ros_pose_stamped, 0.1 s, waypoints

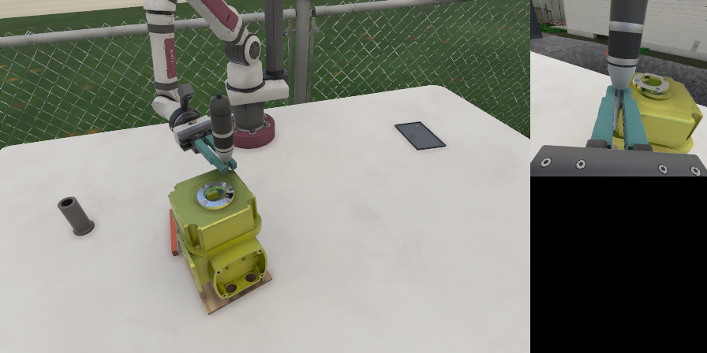R 411 -111 206, 89 43 -15, 43 -90 0, 10. Camera 866 -125 561, -74 15 -65, 22 97 -4
pose: {position: {x: 0.4112, y: -0.1106, z: 0.2064}, orientation: {x: -0.740, y: -0.168, z: -0.635, w: 0.145}}
gripper: {position: 0.0096}

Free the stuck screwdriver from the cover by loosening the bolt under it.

pose: {position: {x: 0.4114, y: -0.1094, z: 0.2064}, orientation: {x: -0.708, y: -0.269, z: -0.612, w: 0.228}}
gripper: {position: 0.0000}
